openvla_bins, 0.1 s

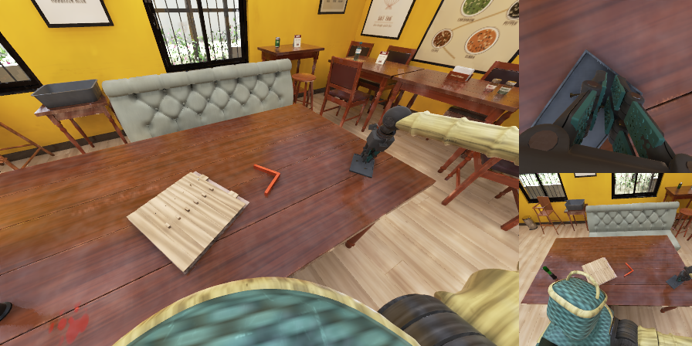R 520 -81 841, 4 53 84, 99 11 -11, 10. Base. Camera 550, 0 -72 -69

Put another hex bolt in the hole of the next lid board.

128 129 128 128 128 128 23 128 128 128
